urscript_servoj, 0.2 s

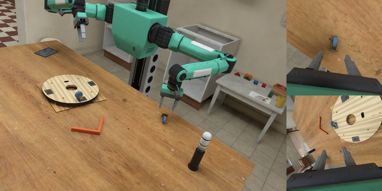R joints 92 34 -72 115 -90 68 -75, 530 15 301, 24 60 -77, -29 -71 -64, 44. L joints 101 103 -105 121 -94 88 51, 365 545 87, 0 -1 -100, 53 -84 1, 61. Torso joints 531. Base. Camera 1305 999 752, -71 -47 -52, -63 75 19
servoj([1.6075, 0.5931, -1.2480, 2.0052, -1.5753, 1.1919, -1.3063]) # right
rq_move(152) # right
servoj([1.7650, 1.7896, -1.8298, 2.1056, -1.6401, 1.5285, 0.8890]) # left
rq_move(113) # left
set_torso([0.531])
set_base([0.000, 0.000, 0.0000])

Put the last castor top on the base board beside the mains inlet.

servoj([1.7543, 1.7942, -1.8385, 2.1086, -1.6559, 1.5092, 0.8885]) # left
rq_move(120) # left
set_base([0.000, 0.000, 0.0001])
